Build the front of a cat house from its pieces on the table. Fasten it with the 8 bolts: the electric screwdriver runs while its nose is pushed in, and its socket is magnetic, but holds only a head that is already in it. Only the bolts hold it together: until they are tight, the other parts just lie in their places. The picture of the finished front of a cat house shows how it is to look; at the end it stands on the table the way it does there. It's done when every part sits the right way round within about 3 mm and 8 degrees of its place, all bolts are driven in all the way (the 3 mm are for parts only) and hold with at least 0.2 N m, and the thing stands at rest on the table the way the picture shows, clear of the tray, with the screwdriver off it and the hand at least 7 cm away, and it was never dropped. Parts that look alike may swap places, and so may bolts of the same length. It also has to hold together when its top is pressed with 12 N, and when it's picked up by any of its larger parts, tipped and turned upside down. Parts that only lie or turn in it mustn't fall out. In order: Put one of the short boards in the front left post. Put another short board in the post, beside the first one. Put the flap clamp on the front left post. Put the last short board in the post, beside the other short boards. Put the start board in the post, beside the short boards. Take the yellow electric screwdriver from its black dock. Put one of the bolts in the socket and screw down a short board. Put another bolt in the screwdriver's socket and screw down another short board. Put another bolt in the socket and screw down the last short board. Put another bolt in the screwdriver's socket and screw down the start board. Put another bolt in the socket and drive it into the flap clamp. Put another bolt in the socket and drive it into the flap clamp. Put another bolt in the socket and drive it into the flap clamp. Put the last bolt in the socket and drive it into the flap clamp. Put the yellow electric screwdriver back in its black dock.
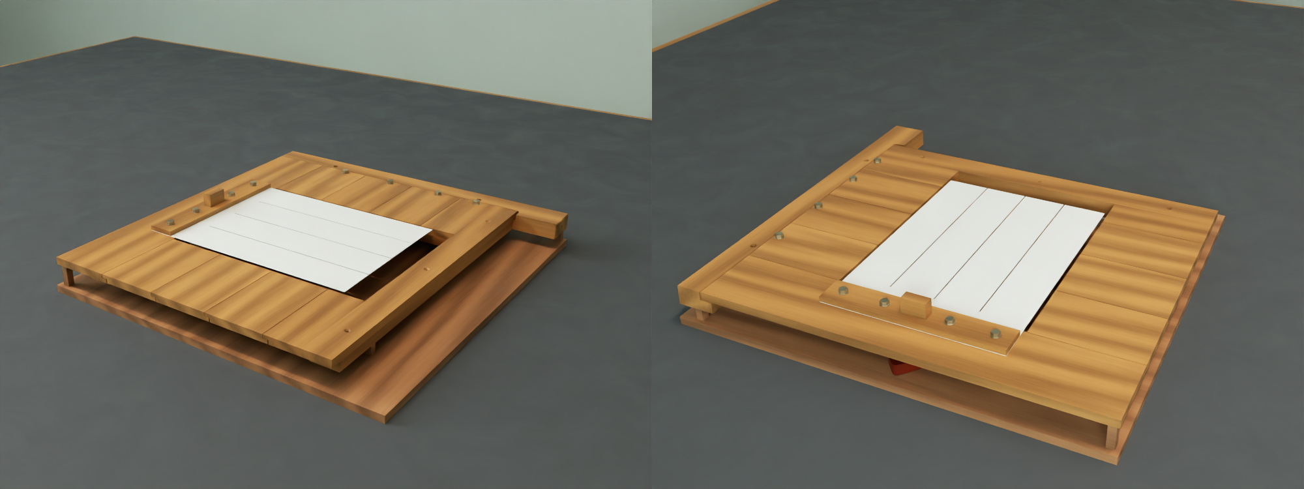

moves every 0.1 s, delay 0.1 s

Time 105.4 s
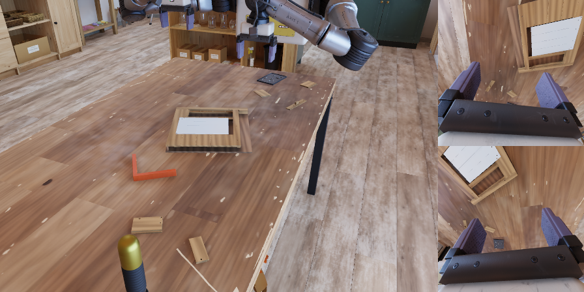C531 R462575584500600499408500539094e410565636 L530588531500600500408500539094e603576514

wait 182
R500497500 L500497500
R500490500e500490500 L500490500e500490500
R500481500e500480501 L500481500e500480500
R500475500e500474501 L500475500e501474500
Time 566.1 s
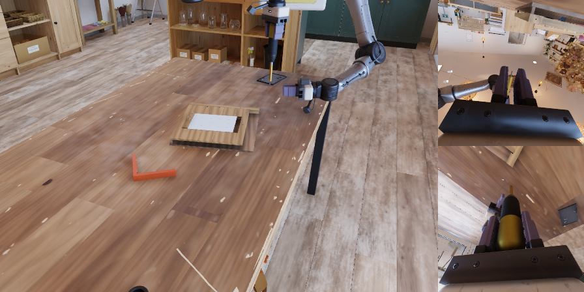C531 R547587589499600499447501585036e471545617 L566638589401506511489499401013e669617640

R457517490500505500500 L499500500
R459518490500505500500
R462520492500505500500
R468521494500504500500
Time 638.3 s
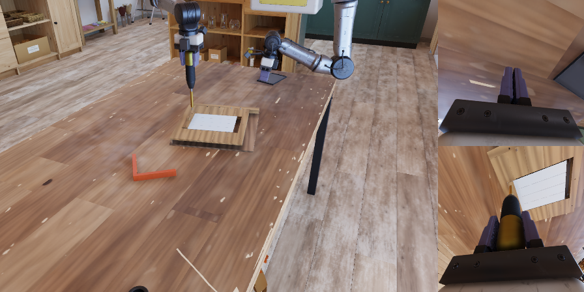C531 R473607570501600502595500469036e439552644 L552648645485599503525500597002e636628634

R498506498
R499504498
R500502497
R499500496
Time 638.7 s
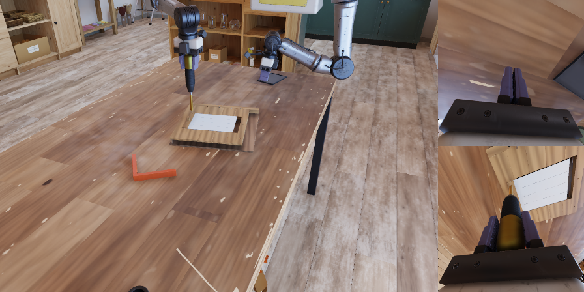C531 R473609569501600502595500468036e439554643 L552648645485599503525500597002e636628634

R501499499
R504499503
R501500504
R495500503
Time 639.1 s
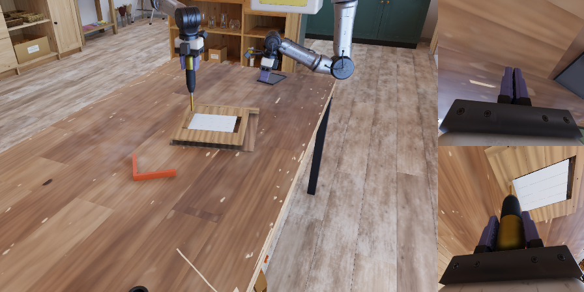C531 R473609570501600502595499469036e439554644 L552648645485599503525500597002e636628634

R494499499500500500500
R498499495
R503499497
R506500502
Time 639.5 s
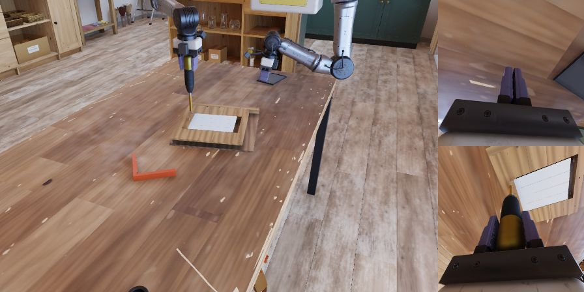C531 R472609569501600502595500469036e440554643 L552648645485599503525500597002e636628634

R502500504
R495500503
R495500499
R500499495
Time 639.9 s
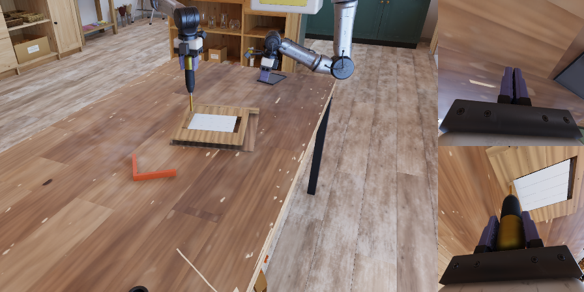C531 R472610570502600501595499469036e439554644 L552648645485599503525500597002e636628634

R503498497
R503499503
R499499504
R495500501
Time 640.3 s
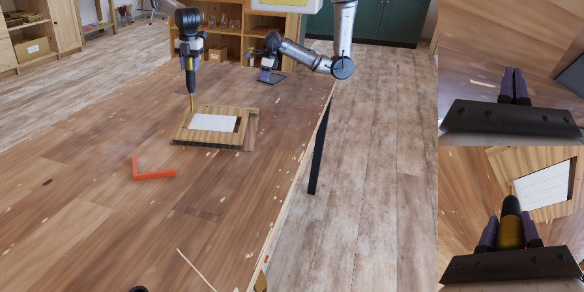C531 R473610570501600501595500469036e439554644 L552648645485599503525500597002e636628634

hold
R500499499
hold
R501498500
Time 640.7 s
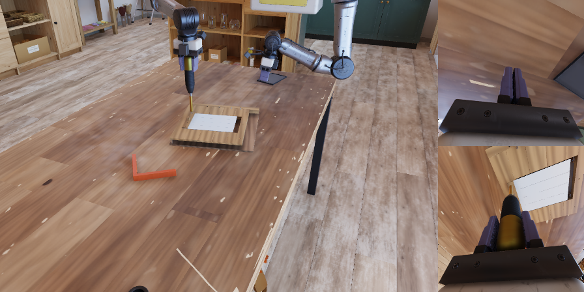C531 R473610570502600501595499469036e439554644 L552648645485599503525500597002e636628634

hold
hold
hold
hold
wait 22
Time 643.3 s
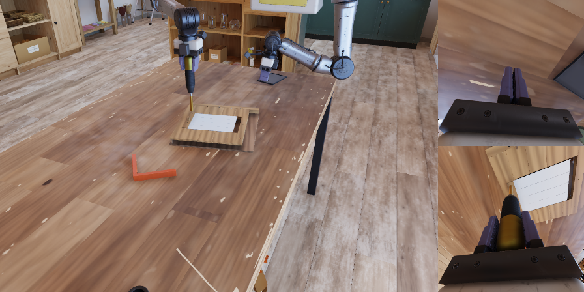C531 R473610570501600501595499469036e439554644 L552648645485599503525500597002e636628634

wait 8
L498499499499501500500
R500500500 L493497496497505500500
R500502499 L485493490494510501500
R500503499 L475489483490517501500
